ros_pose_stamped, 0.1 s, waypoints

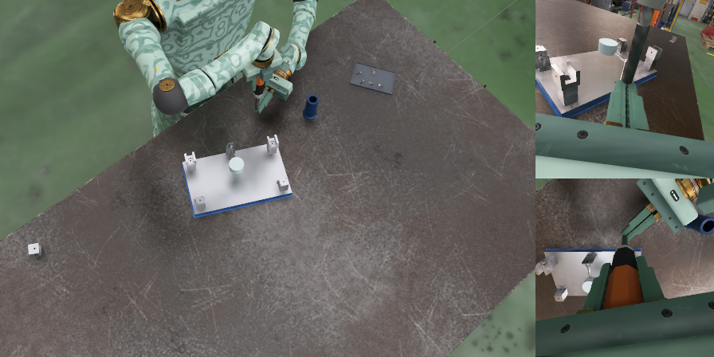R 389 -43 264, 0 0 -100, 22 98 0, 30. L 386 -34 115, 30 -94 -18, -95 -31 0, 1. Base. Camera 1129 -754 1795, -29 31 -90, 65 76 6
right_pose: {position: {x: 0.3895, y: -0.0431, z: 0.2639}, orientation: {x: -0.110, y: -0.994, z: 0.002, w: 0.002}}
right_gripper: {position: 0.0297}
left_pose: {position: {x: 0.3861, y: -0.0343, z: 0.1147}, orientation: {x: 0.620, y: -0.451, z: 0.519, w: 0.377}}
left_gripper: {position: 0.0015}
base: {forward: 0.0000, left: 0.0000, turn_left: 0.000}

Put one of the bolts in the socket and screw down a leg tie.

right_pose: {position: {x: 0.3893, y: -0.0427, z: 0.2643}, orientation: {x: -0.110, y: -0.994, z: -0.002, w: -0.001}}
right_gripper: {position: 0.0007}
left_pose: {position: {x: 0.3855, y: -0.0343, z: 0.1146}, orientation: {x: 0.622, y: -0.451, z: 0.517, w: 0.378}}
left_gripper: {position: 0.0155}
base: {forward: 0.0000, left: 0.0002, turn_left: 0.000}
